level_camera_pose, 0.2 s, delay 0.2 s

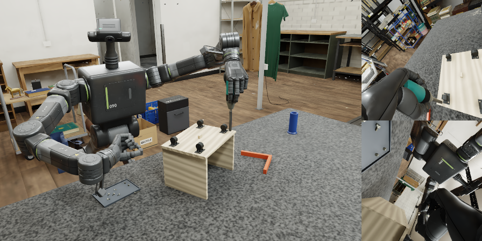R -155 434 893, 89 7 44, -44 -4 90, 1, tips 18 35 106, 18 59 108, 6 43 74, -10 40 66, -21 39 60. L 174 300 997, -1 100 0, -9 0 100, 29, tips 14 -20 124, 24 -64 125, 7 -65 125, -10 -40 62, -21 -39 55. Base. Camera 600, -2 35 94, 100 4 0
R461609473589507544456496590001t500500500i500500500m500500500r500500500l500500500 L543575499499600500491500600029t500500500i500500500m500500500r500500500l500500500 B500500500

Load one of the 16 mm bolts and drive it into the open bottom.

Ri500501500 L544573500499600500491500600014t503473492i498514496m499513495r500499496l500499497
